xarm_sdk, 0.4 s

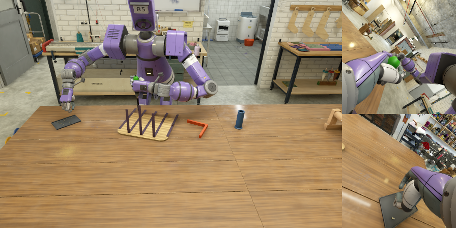R 379 -391 836, 4 7 -100, 99 16 5, 6, tips 18 32 107, 18 62 108, 7 44 74, -10 40 66. L 218 -51 1011, -75 -66 -1, -66 75 -3, 0, tips 35 -64 103, 20 -38 67, 5 -37 67, -10 -34 61. Base. Camera 1486 408 1547, -85 -15 -50, -18 98 2
right.set_servo_cartesian([378.9, -390.7, 836.2, 177.4, -3.4, 99.5])
right.set_gripper_position(49)
right.move_thumb(17.5, 32.3, 106.8)
right.move_index(18.0, 61.8, 108.0)
right.move_middle(6.6, 43.8, 73.8)
right.move_ring(-9.9, 40.3, 65.9)
left.set_servo_cartesian([217.9, -51.3, 1010.7, -100.7, -88.2, 141.7])
left.set_gripper_position(0)
left.move_thumb(35.0, -64.2, 102.6)
left.move_index(20.0, -38.1, 67.4)
left.move_middle(5.0, -37.1, 67.0)
left.move_ring(-9.5, -34.3, 60.7)
base.move(0.0, 0.0, 0.0)

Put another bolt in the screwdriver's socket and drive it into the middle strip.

right.set_servo_cartesian([380.7, -411.2, 821.1, 177.0, -1.7, 82.4])
right.move_thumb(17.6, 32.3, 106.8)
right.move_index(18.1, 61.3, 107.7)
right.move_middle(6.6, 43.8, 74.0)
right.move_ring(-9.9, 40.4, 65.5)
left.set_servo_cartesian([217.8, -51.2, 1010.9, -108.9, -88.1, 149.9])
left.move_thumb(34.3, -65.7, 101.7)
left.move_index(21.8, -47.0, 57.2)
left.move_middle(4.7, -44.1, 60.0)
left.move_ring(-10.1, -44.3, 53.7)
base.move(-0.1, 0.2, 0.0)
